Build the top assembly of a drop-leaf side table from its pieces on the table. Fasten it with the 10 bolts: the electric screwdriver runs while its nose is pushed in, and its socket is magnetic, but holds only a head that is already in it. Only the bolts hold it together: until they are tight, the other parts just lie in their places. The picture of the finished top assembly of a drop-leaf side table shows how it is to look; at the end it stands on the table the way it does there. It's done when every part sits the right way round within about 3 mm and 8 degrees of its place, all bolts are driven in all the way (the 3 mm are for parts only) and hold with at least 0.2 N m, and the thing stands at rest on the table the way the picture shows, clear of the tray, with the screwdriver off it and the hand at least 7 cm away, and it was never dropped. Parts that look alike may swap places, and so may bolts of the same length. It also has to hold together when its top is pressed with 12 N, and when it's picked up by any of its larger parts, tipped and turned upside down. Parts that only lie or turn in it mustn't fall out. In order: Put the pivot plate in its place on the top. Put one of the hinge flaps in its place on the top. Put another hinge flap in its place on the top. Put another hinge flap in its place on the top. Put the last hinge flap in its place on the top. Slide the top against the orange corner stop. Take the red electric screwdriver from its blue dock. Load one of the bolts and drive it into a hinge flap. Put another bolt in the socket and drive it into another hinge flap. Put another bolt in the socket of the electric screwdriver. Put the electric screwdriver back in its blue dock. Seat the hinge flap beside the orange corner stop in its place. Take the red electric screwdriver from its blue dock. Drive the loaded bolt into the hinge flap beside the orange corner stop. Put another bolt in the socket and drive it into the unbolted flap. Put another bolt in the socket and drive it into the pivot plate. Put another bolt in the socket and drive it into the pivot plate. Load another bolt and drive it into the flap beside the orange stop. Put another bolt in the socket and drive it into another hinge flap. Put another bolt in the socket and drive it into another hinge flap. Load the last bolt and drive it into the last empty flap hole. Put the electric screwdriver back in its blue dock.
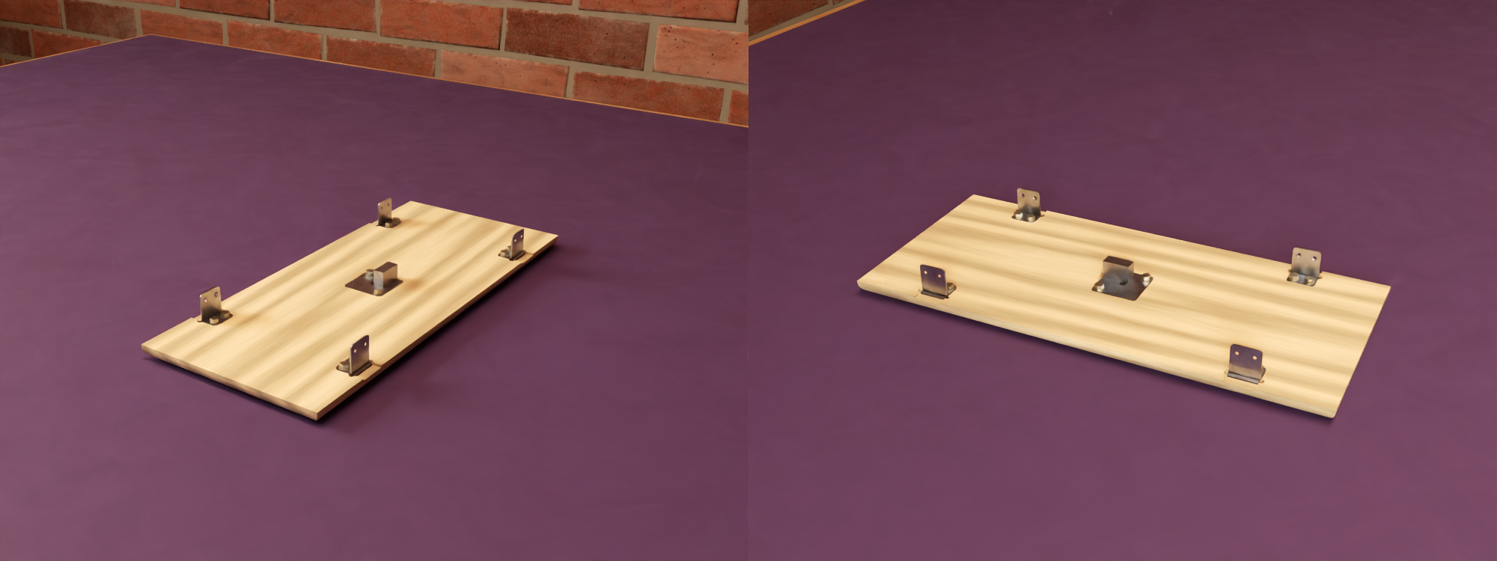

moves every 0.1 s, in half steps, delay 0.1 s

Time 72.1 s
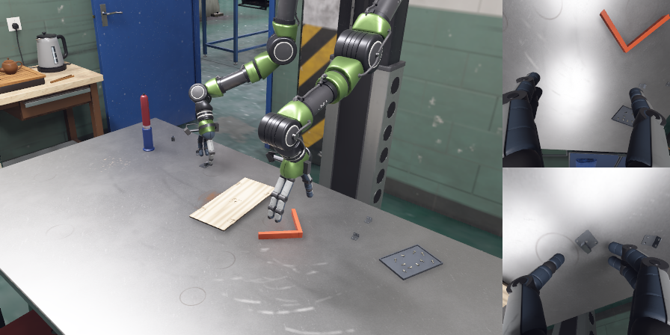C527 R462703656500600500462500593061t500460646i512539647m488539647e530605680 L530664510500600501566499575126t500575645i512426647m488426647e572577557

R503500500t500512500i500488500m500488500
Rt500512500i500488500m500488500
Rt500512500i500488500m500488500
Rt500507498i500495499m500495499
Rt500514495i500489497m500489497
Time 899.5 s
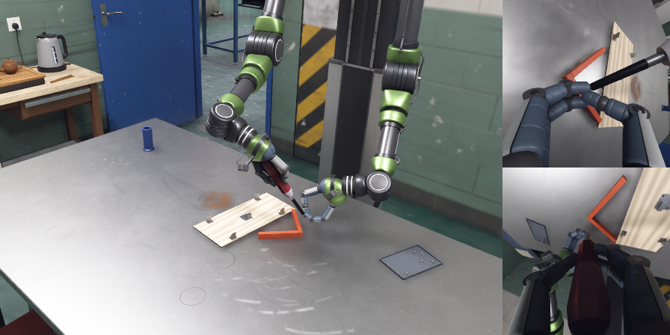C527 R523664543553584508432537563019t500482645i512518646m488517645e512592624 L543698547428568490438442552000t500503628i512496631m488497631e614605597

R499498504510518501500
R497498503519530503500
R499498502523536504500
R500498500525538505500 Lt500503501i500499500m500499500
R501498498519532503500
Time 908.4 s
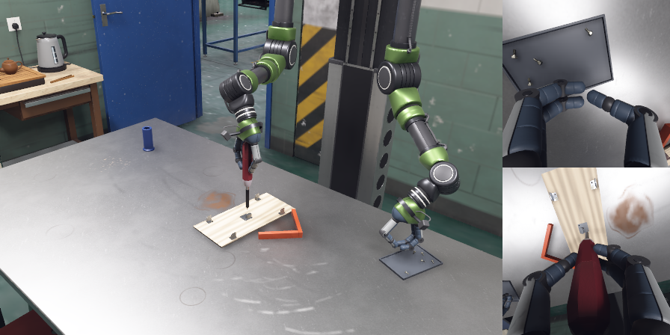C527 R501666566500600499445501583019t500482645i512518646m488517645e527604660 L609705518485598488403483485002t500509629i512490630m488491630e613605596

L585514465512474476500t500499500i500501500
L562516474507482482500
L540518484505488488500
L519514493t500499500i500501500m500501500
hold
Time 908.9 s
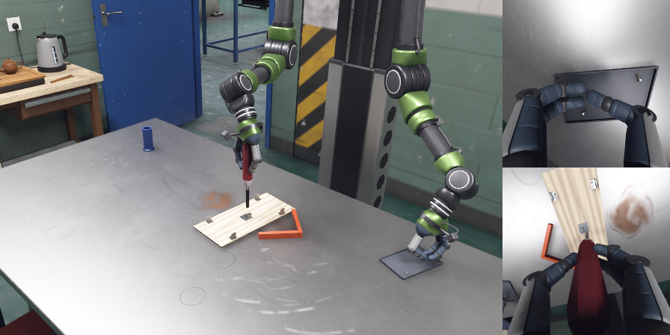C527 R501666566500600499445501583019t500482645i512518646m488517645e527604660 L625709511501600495405500468000t500508629i512491630m488491630e617604586

hold
Li500501500m500501500
Lt500499500
hold
hold
Li500501500m500501500
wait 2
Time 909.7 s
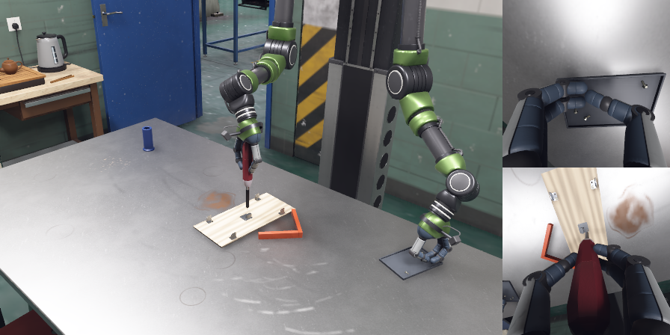C527 R501666566500600499445501583019t500482645i512518646m488517645e527604660 L626710511503600496406501467000t500507629i512493630m488493630e617604585

Lt500499500
hold
Lm500501500
Li500501500
hold
hold
Lt500499500
hold
hold
Li500501500m500501500
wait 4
Lm500501499
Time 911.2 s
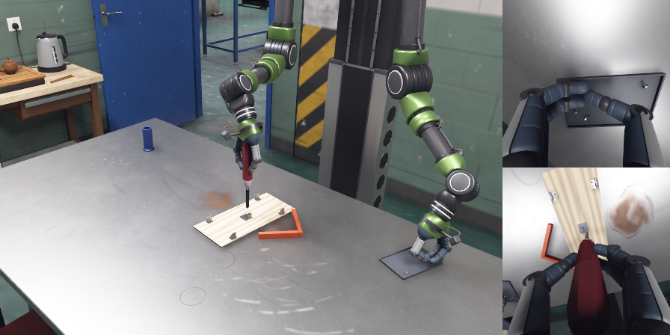C527 R501666566500600499445501583019t500482645i512518646m488517645e527604660 L626710511503600496406501467000t500505629i512494630m488494631e617604585

hold
hold
hold
Lm500501500
hold
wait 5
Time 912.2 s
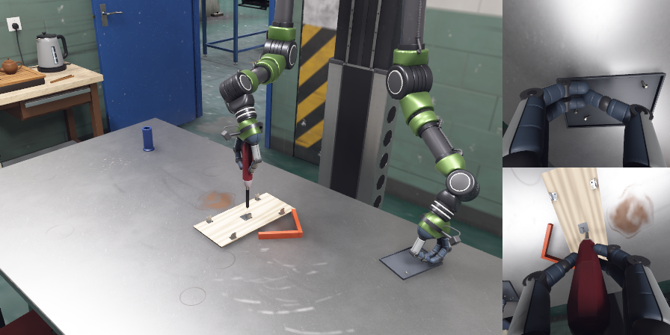C527 R501666566500600499445501583019t500482645i512518646m488517645e527604660 L626710511503600496406501467000t500505629i512494630m488495630e617604585

hold
Rm500485494
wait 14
R500498503 L500500503
R497498503 L499504504
R495502503 L499508504
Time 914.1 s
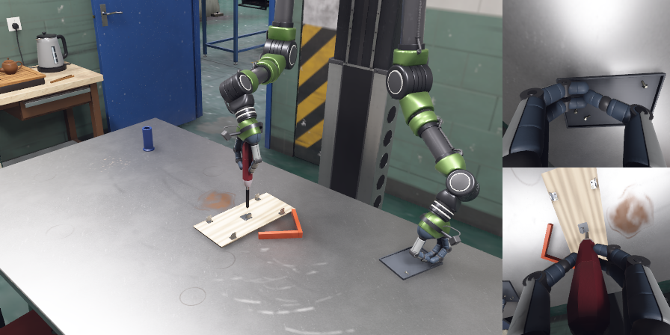C527 R501666566500600499445501583019t500482645i512518646m488517645e527604660 L626710511503600496406501467000t500505629i512494630m488495630e617604585

R495510503 L499510504
R496518505 L496510505
R497520503 L490506505
R500516503 L486502507
R500510503 L485500505t500499500
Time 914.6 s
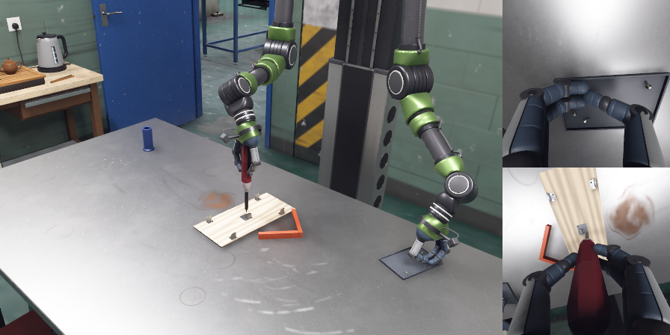C527 R500669566500600499445501583019t500482645i512518646m488517645e527604660 L626712511503600496406501467000t500505629i512494630m488495630e617604584

L488498505
R500502503 L492492503
L495486503
Ri500483494 L497482503t500503500i500498500m500498500
L499480502t500508500i500494500m500493500
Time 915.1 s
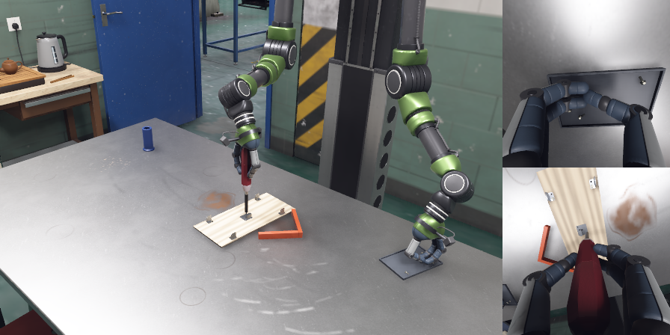C527 R500671566500600499445501583019t500482645i512518646m488517645e527604660 L623711512503600496406501467000t500505629i512494631m488495630e616604586

L499478502t500510500i500492500m500491500
L499478502
hold
hold
L500496503
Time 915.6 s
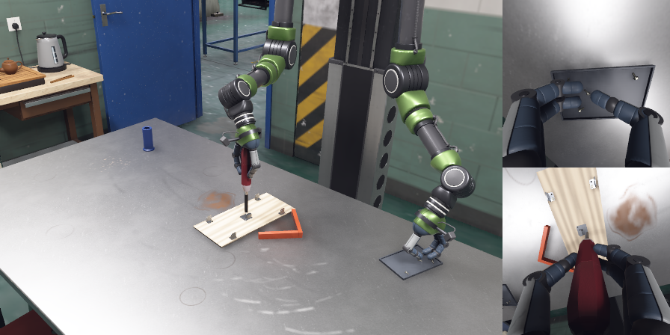C527 R500671566500600499445501583019t500482645i512518646m488517645e527604659 L623707512503600496406501467011t500515629i512487631m488486630e615605589

hold
hold
hold
hold
hold
hold
hold
hold
hold
hold
hold
hold
hold
hold
hold
hold
hold
hold
hold
hold
hold
hold
hold
hold
hold
hold
Ri500483493
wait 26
R502498501
hold
R502500501
hold
R499500502
hold
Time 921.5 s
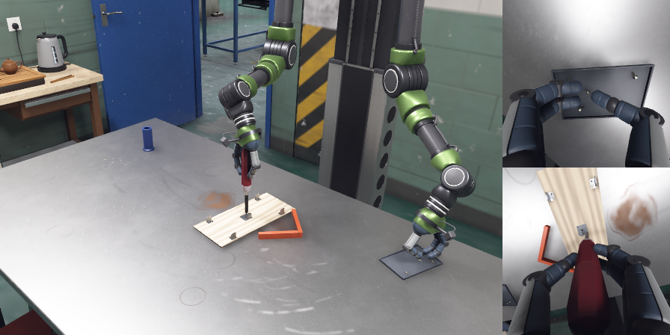C527 R501671566500600499445501583019t500482645i512518646m488517645e527604659 L623707512503600496406501467012t500515629i512486631m488486631e615605589

R500498500
R502498501
R503498503
hold
R502498504
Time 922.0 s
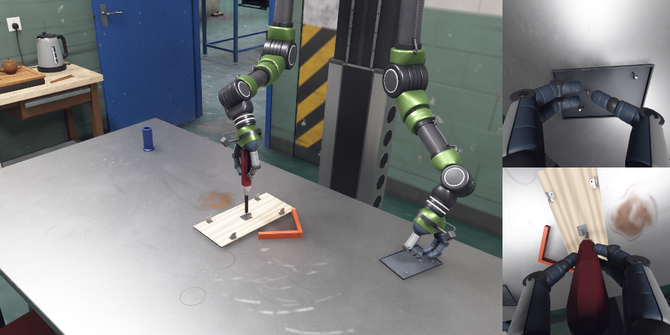C527 R501671566500600499445501583019t500482645i512518646m488517645e527604659 L623707512503600496406501467012t500515629i512486631m488486631e615605589

R500498506
R498498506
R496498505
R497496500
R498496499
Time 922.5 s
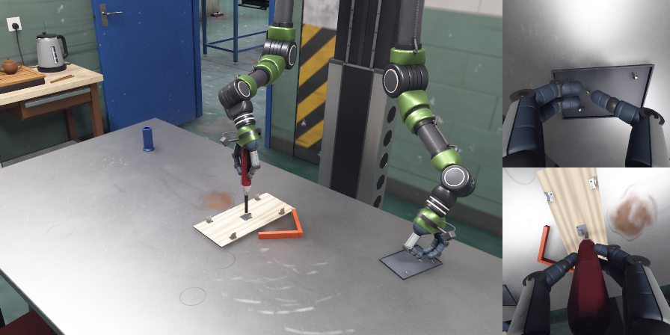C527 R500671567500600499445501583019t500482645i512518646m488517645e527604660 L623707512503600496406501467012t500515629i512486631m488486631e615605589

R503496497
R504498498
R504498501
R505498504
R503498505
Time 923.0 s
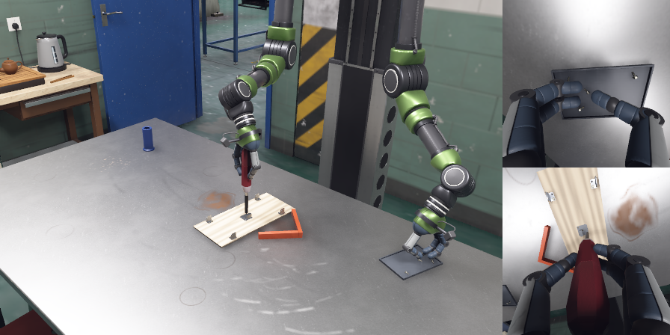C527 R501672566500600499445501583019t500482645i512518646m488517645e527604659 L623707512503600496406501467012t500515629i512486631m488486631e615605589

R499498504
hold
hold
hold
hold
hold
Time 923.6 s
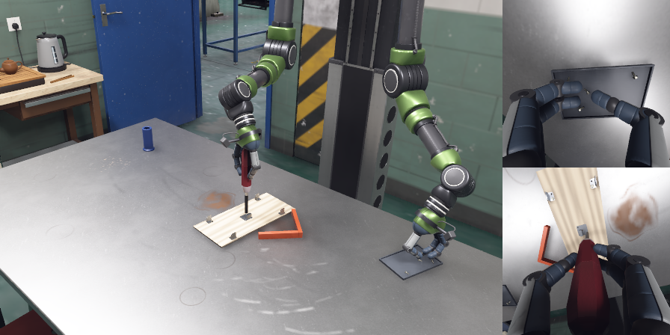C527 R501672566500600499445501583019t500482645i512518646m488517645e527604659 L623707512503600496406501467012t500515629i512486631m488486631e615605589

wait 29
R500500503 L500498503500512500500
R500504503 L500498506501530498500
R500508503 L499496507501554498500
R502510501 L499496510503574497500
R500508503 L498496512503590497500
